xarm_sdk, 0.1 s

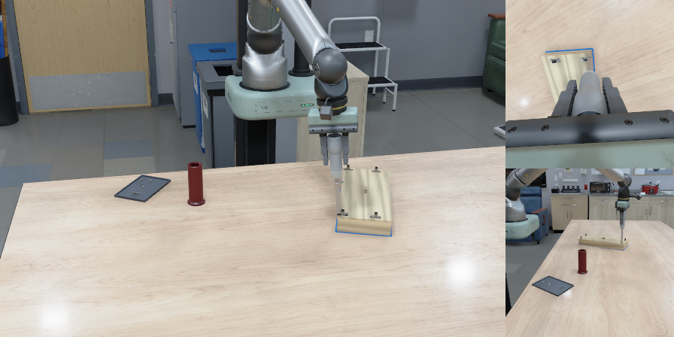R 678 38 187, 3 10 -99, -35 -93 -10, 35. Base. Camera 2040 -420 771, -90 17 -39, 19 98 0
arm.set_servo_cartesian([677.9, 38.1, 186.8, -174.0, 0.5, -20.7])
arm.set_gripper_position(270)
base.move(0.0, 0.0, 0.0)

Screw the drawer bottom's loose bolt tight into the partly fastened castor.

arm.set_servo_cartesian([678.1, 39.6, 186.8, -174.4, 0.8, -20.7])
arm.set_gripper_position(8)
